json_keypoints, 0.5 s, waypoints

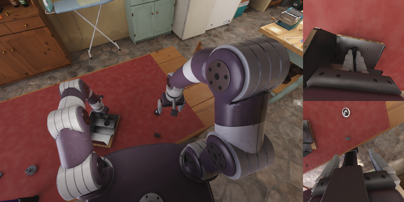R 320 -143 1105, 1 0 -100, 0 -100 0, 94. L 478 280 810, -1 0 -100, -27 -96 0, 11. Base. Camera 12 -8 1692, 53 -7 -84, -13 -99 0
{"right": {"points": [319.5, -143.6, 1224.8, 320.4, -86.3, 1105.0, 320.0, -200.3, 1104.7]}, "left": {"points": [479.8, 280.3, 929.9, 474.0, 265.0, 810.0, 482.6, 295.3, 809.9]}, "base": [0.0, 0.0, 0.000]}

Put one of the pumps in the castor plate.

{"right": {"points": [318.5, -143.4, 1225.4, 319.4, -86.0, 1105.6, 319.1, -200.0, 1105.2]}, "left": {"points": [479.9, 280.1, 911.9, 475.6, 270.6, 792.0, 481.1, 289.8, 791.9]}, "base": [0.1, -0.5, -0.001]}
